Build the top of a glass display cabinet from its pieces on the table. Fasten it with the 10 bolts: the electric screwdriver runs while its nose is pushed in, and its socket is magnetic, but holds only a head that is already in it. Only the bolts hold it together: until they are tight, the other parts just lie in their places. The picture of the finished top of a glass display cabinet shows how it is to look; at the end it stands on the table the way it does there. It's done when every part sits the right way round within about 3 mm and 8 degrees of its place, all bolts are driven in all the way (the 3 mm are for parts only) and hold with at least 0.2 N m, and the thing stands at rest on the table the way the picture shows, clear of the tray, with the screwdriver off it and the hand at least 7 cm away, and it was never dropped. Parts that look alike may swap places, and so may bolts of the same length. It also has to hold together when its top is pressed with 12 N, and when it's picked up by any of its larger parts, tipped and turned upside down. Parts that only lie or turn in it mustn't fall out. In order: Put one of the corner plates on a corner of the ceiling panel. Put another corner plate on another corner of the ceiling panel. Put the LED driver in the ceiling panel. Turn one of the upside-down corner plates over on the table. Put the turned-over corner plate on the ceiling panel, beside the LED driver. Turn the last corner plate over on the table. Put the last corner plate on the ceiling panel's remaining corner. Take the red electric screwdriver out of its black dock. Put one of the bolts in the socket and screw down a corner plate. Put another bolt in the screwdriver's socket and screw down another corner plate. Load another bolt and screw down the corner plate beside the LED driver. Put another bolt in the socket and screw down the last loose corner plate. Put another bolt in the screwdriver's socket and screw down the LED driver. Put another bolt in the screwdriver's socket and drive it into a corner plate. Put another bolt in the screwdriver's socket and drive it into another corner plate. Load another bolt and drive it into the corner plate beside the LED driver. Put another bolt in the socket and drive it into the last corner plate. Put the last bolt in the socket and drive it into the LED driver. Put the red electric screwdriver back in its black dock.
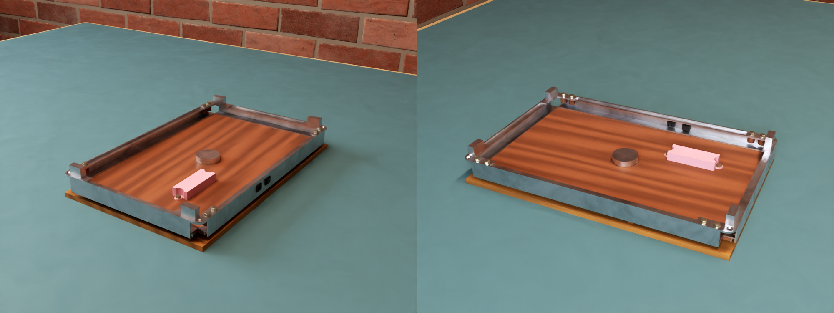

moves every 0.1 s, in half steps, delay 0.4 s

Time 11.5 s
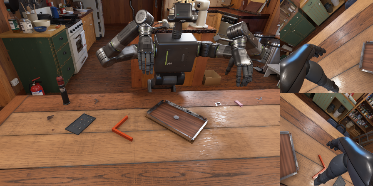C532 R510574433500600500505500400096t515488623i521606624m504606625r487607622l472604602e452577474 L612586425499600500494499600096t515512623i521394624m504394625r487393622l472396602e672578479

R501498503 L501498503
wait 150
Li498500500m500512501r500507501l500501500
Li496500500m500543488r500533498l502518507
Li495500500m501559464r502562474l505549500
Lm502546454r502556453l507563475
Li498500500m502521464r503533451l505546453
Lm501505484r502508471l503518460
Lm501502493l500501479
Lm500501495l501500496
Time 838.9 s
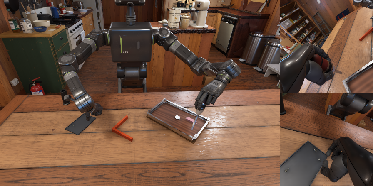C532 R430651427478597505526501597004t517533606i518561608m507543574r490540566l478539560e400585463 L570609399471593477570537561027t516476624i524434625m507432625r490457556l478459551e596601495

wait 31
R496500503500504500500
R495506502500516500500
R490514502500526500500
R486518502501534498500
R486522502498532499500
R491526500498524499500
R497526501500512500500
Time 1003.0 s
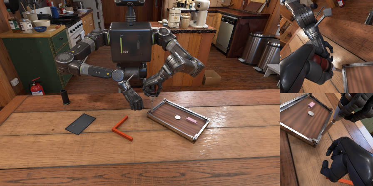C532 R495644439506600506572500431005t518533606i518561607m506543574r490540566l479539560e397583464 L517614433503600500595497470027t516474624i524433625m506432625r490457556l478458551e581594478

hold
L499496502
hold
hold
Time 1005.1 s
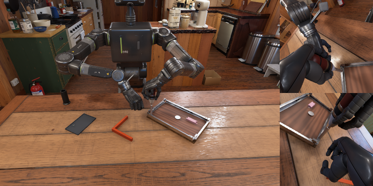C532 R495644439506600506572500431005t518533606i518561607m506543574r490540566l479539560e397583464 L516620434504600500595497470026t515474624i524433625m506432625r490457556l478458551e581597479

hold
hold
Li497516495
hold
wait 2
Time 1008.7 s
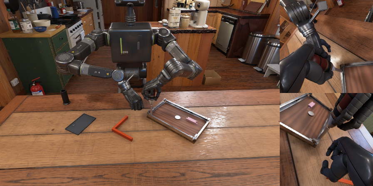C532 R494644439506600506572500431005t518533606i518561607m506543574r490540566l479539560e397583463 L516621434503600500595497469026t516474624i524433625m506432625r490457556l478458551e580600479

hold
hold
L499506502500502500500
hold
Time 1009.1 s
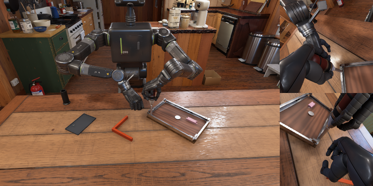C532 R494644439506600506572500431005t518533606i518561607m506543574r490540566l479539560e397583463 L516621434503600500595497469026t516474624i524433625m506432625r490457556l478458551e580600479

L501506503
hold
L501508503
hold
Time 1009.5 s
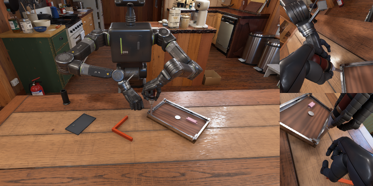C532 R495644439506600506572500431005t518533606i518561607m506543574r490540566l479539560e397583463 L516621434503600500595497469026t516474624i524433625m506432625r490457556l478458551e580600479

L499506502
hold
L499506502
L499508502500502500500
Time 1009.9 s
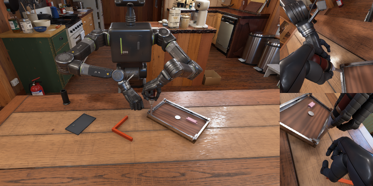C532 R494644439506600506572500431005t518533606i518561607m506543574r490540566l479539560e397583463 L516622434503600500595497468026t516474624i524433625m506432625r490457556l478458551e580600479

hold
hold
hold
hold
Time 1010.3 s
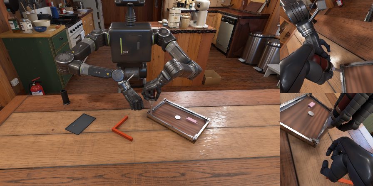C532 R494644439506600506572500431005t518533606i518561607m506543574r490540566l479539560e397583463 L516622434503600500595497468026t516474624i524433625m506432625r490457556l478458551e580600479

hold
L499496502500500500500t495470489m500510496
Lt492469488i499516495m501508496
Lt496470489
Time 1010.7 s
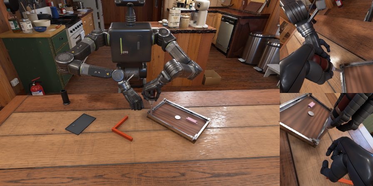C532 R495644439506600506572500431005t518533606i518561607m506543574r490540566l479539560e397583463 L516622434503600500595497468026t517474624i523433625m506432624r490457556l478458551e579600479

Lm500511496
Li498515496
Lt497470489
L501500503499500502500
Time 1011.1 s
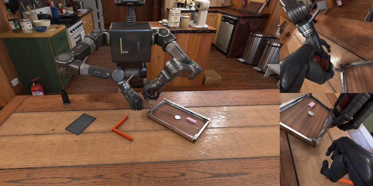C532 R495644439506600506572500431005t518533606i518561607m506543574r490540566l479539560e397583463 L516621434503600500595497468026t518475624i523434625m506433624r490457556l478458551e579600479

L504498502499500506500
L511498501499500511500
L518500500499500515500
L522500500499500520500
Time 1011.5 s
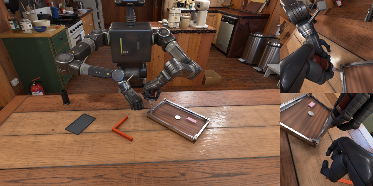C532 R495644439506600506572500431005t518533606i518561607m506543574r490540566l479539560e397583463 L516621434503600500595497468026t517475624i523434625m506433624r490457556l478458551e579600479

L524502500499500521500
L524502500499500521500
L524502500499500520500t497469489
L524502500499500520500i498514495
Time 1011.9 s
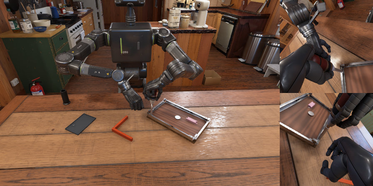C532 R495644439506600506572500431005t518533606i518561607m506543574r490540566l479539560e397583463 L518621434498600500595502468026t517475624i523434625m506433625r490457556l478458551e581601481

L522502500499500520500
L522502500499500520500
L520500501499500520500
L515496501499500515500
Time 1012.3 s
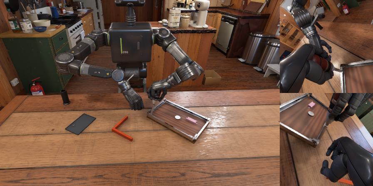C532 R495644439506600506572500431005t518533606i518561607m506543574r490540566l479539560e397583463 L522621434484599500594516468026t516475624i523434625m506433625r490457556l478458551e585604486

L508486502
L499474502
L496462503t500469488
L498452504i499513496
